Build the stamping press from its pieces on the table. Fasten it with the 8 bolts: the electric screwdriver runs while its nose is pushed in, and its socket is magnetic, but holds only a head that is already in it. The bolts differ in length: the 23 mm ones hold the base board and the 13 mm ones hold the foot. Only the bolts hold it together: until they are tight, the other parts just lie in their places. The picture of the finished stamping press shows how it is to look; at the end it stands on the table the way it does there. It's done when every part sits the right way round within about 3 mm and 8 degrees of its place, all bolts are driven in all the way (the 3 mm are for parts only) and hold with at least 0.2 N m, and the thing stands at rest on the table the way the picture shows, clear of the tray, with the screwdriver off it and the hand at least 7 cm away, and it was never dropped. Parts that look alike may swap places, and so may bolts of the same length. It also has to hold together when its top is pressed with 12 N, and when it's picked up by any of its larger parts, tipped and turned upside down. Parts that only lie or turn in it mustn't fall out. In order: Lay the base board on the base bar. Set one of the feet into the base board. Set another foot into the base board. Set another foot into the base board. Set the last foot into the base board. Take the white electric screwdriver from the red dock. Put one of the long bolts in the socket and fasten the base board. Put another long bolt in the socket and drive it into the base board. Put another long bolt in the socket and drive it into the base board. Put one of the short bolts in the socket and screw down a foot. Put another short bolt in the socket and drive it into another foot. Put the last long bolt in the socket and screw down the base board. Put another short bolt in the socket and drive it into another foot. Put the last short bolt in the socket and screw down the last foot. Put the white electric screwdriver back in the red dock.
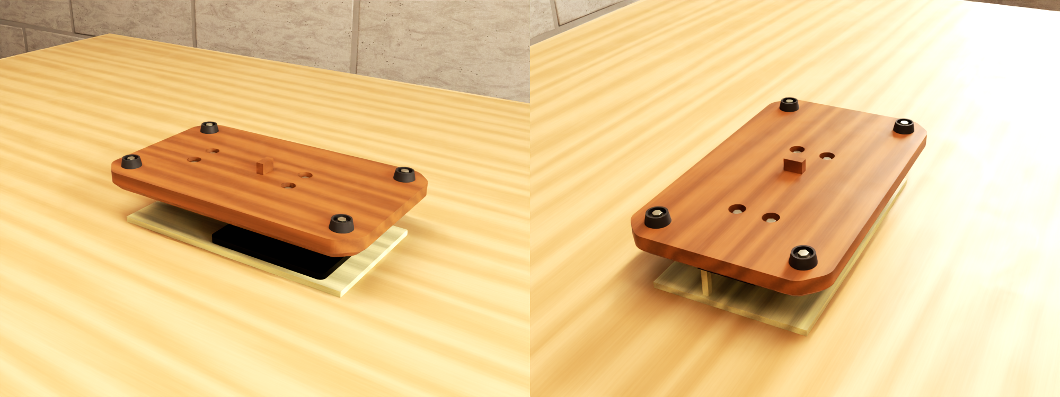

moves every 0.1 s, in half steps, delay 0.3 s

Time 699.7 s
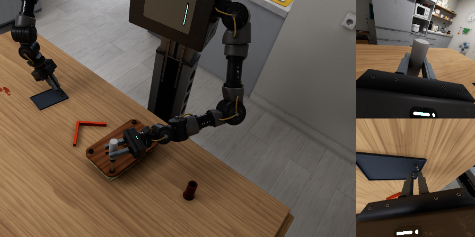C547 R409807551548587487532496595013e380697600 L485763435413504450450501587030e603751494

hold
L500512500
hold
L500512500
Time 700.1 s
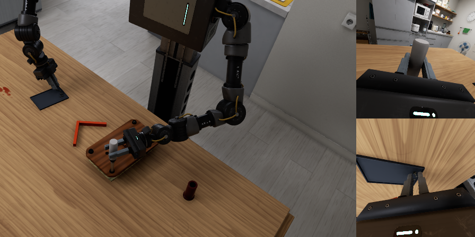C547 R407809554541591489527500596013e380697601 L485763434413504450450500587030e603751494

hold
hold
hold
R499500498
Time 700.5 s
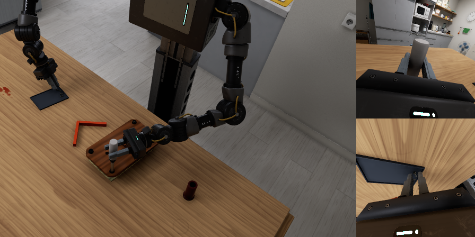C547 R408809554541591489527500596013e380697601 L485763434413504450450500587030e603751494

hold
hold
hold
hold
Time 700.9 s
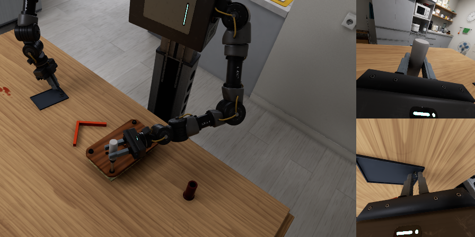C547 R408809554541591489527500596013e380697601 L485763434413504450450500587030e603751494

hold
hold
hold
hold
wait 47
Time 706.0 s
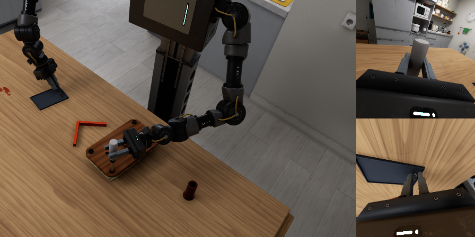C547 R407809554541591489527500596013e380697601 L485763434413504450450500587030e603751494

hold
hold
hold
hold
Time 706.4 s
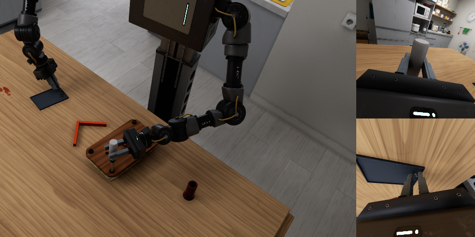C547 R407809554541591489527500596013e380697601 L485763434413504450450500587030e603751494

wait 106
R501504497
R500506496
R502510496
R505514497
R506516499
R505512497
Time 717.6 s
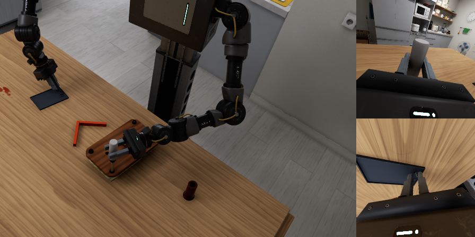C547 R408809553541590489527500596013e380697600 L485763434413504450450500587030e603751494

hold
R501502497
R500502500500500500486
hold
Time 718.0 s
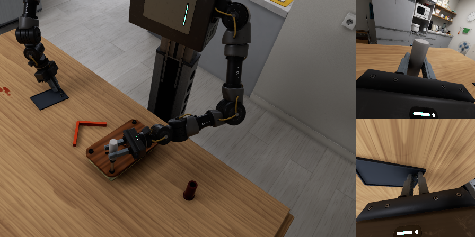C547 R409812553541590489527500596013e381699599 L485763434413504450450500587030e603751494

hold
hold
hold
R499498498 L500500500
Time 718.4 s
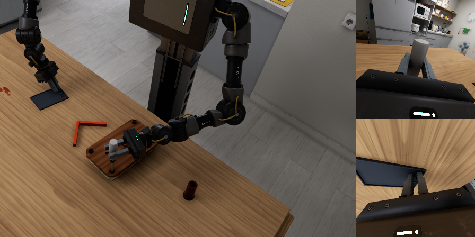C547 R409812553541590488527500596009e381699599 L485763434413504450450500587030e603751494

R499492498 L498486501
R496492493 L501462502
R494494490 L502438503
R492498486 L503424521501504502500
R490504487 L502436547498506501500
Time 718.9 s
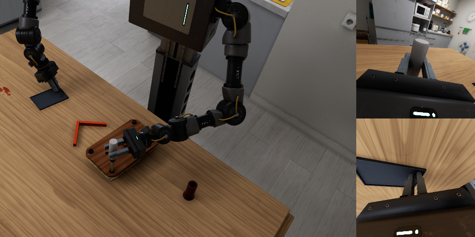C547 R409812553541590489527500596008e381699599 L485762434413505450450500587030e603750494

R491506489 L499452574498510501500e525496504
R494506494500500500514 L497464594498512501500
R499504498500500500505 L497470606501514502500
R501502502501500502500 L498474612501514502500
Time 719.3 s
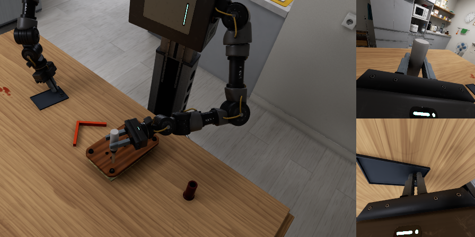C547 R407811550541590489527500596008e381699597 L486751438412505452452500588030e607748492

R501496502504500514500 L498474612499514503500
R503490501507502528500 L499476609498514501500
R507486500510502538500 L500476595500512500500e508510518
R511488498512500541500 L500480581500510500500
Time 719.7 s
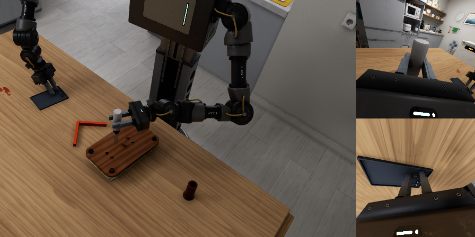C547 R406812549541591489527499596017e381699596 L485744458409505460460500591030e611750495

R512494497512500541500 L500486560501508502500
R513498495511500540500 L500490544501506502500
R510500497507500528500 L500490528500504500500
R503500498504500514500 L500492521500504500500
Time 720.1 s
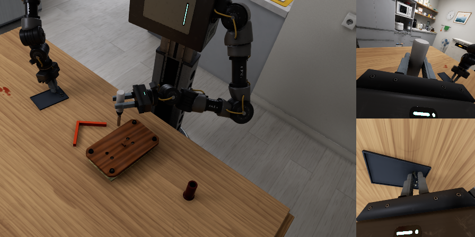C547 R407810550520598495528500596013e380697594 L485740477406505467467500594030e613752500

L501494513
hold
hold
hold
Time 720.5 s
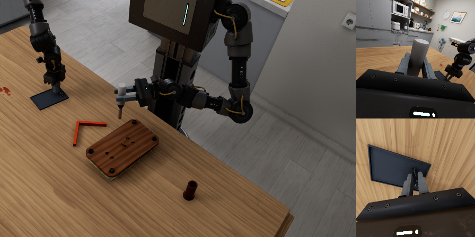C547 R409810549500600500528500596013e382699587 L485738484405504470470500595030e613754502

R502498499
hold
hold
hold
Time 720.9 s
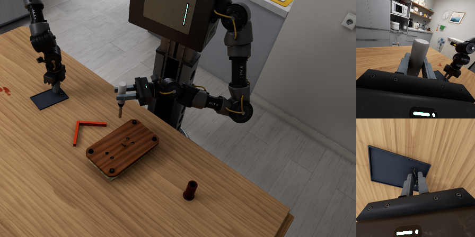C547 R409810549500600500528500596013e382699586 L485738485404504471471500596030e613754502

hold
hold
hold
hold
hold
hold
hold
hold
hold
hold
hold
R500500500
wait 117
R500502500
R499506498
R499510498
R499514498
R500514500
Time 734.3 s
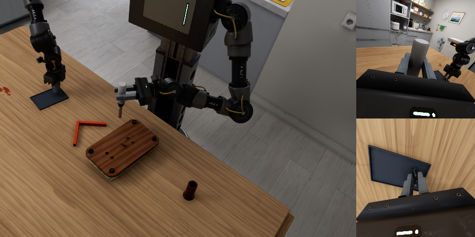C547 R409810549500600500528500596013e382699586 L485738485404504471471500596030e613754502

R500512500
R503508501500500500487
hold
hold
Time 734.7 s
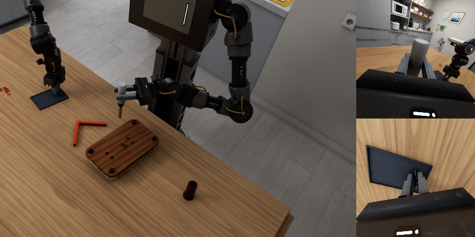C547 R409812548500600500528500596013e383700585 L485738485404504471471500596030e613754502

hold
R498496501
R498486501
R504474495498504497500
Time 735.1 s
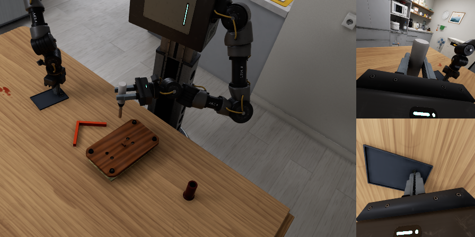C547 R409813548500600500528500596003e383701585 L485738485404504471471500596030e613754502

R519464485498512489500
R537462472500526479500
R554466457502540467500e498488489
R562472448504552459500
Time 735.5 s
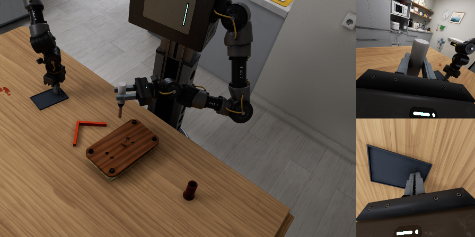C547 R409810548501600499530500596003e382699586 L485738485404504471471500596030e613754502

R565474441507558457500
R564478442513560458500
R560480444518562459500
R556482449523562459500
